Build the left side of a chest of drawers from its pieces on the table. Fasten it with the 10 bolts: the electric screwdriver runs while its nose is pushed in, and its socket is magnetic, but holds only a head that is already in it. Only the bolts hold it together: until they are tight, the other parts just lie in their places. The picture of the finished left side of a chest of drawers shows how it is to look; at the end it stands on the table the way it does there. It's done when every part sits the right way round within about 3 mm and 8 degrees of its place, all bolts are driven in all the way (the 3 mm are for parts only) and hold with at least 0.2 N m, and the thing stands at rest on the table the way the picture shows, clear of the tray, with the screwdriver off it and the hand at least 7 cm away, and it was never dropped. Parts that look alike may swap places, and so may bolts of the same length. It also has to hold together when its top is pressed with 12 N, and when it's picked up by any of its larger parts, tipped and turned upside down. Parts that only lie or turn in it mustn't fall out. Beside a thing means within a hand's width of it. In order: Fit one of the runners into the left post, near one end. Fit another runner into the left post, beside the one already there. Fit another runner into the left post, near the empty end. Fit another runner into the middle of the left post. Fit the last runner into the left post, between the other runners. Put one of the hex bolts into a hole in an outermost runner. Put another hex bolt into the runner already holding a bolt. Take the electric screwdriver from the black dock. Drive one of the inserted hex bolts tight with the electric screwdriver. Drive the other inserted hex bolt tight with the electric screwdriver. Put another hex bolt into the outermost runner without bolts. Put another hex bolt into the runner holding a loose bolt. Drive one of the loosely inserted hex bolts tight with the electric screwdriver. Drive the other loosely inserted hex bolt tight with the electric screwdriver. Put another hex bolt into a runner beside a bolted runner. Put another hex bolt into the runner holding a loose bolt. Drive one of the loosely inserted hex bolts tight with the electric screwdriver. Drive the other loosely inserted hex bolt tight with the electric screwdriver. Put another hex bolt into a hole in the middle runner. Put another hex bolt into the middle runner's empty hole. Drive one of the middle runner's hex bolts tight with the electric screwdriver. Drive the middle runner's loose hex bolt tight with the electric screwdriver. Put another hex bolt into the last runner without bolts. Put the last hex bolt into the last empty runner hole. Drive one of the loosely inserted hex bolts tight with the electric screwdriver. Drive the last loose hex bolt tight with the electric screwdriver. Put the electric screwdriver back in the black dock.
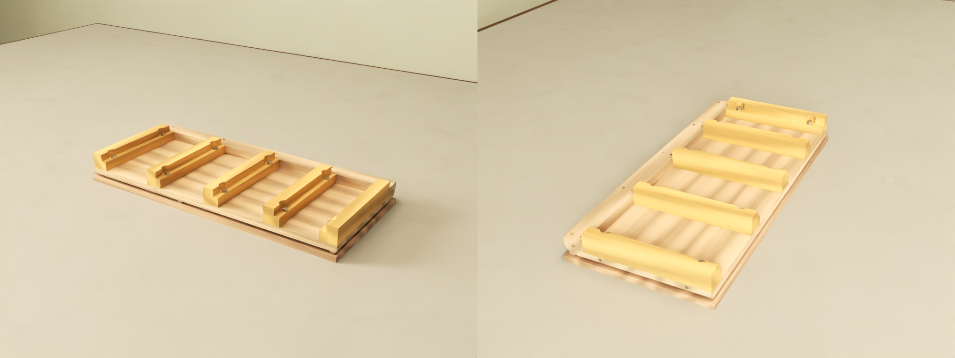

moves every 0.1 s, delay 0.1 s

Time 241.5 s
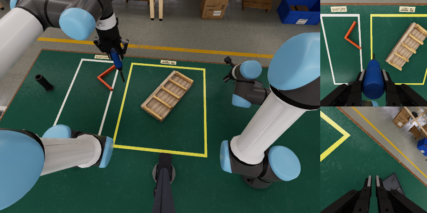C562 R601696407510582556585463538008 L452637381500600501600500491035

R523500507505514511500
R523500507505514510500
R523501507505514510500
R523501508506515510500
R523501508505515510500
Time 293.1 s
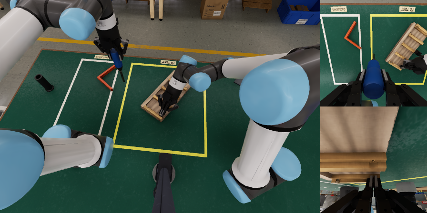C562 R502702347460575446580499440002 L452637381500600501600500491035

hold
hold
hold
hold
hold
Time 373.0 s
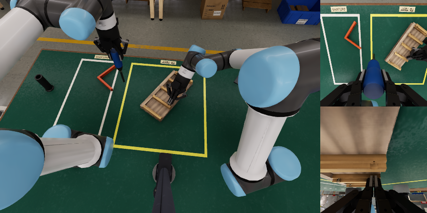C562 R513702364460575447579500439002 L452637381500600500600500491035

hold
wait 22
R500499499
hold
R500501499
R501503500
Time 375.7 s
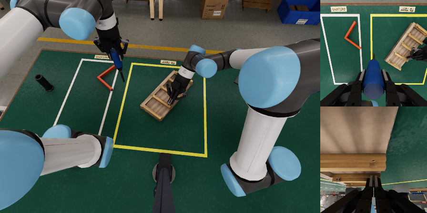C562 R513702363460575447579500439002 L452637381500600500600500491035

R500503500
R500502500
hold
hold
hold
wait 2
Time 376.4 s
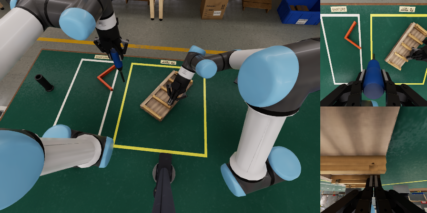C562 R513703363460575447579500439002 L452637381500600501600500491035

hold
hold
hold
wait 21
R500501500500500500514
R500501500500500500508
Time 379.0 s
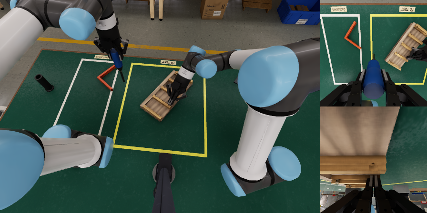C562 R513703364460574447579500439006 L452637381500600501600500491035

hold
hold
hold
R501500500
R502499501
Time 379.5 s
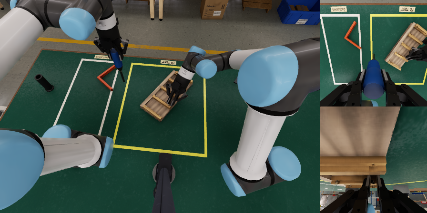C562 R513703363460575447579500439014 L452637381500600500600500491035

R502496503
R502493504
R503488504
R503483504
R505481506502499499500 L505500499
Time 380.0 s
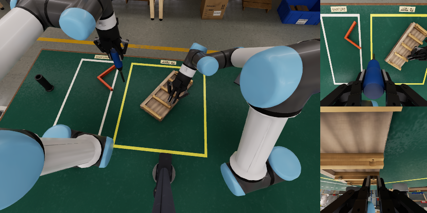C562 R515698365460575447579500439014 L452637381500600500600500491035

R507484509503499497500 L510502498
R511489515505500495500 L520505496
R516496520508500493495 L529507494
R519503523510500492500 L538509492
R519509524511500492500 L544510491
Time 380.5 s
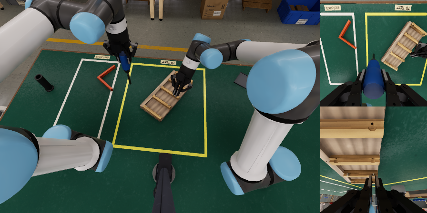C562 R522694374468584457580499439008 L465641379499600500600501491035

R515514520509499493500 L546511492
R511516514506499495500 L547513491
R506516507504500497500 L541516492
R502515503 L535517494
R500512501 L525517495
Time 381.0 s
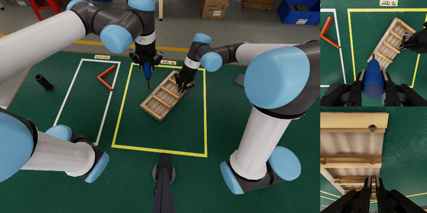C562 R527702381475590465580499440008 L489649375499600501600501491035

R499509500 L515517496
R499506499 L507516498
R500504499 L502513500
R500504499 L500508501
R500505499 L501503501
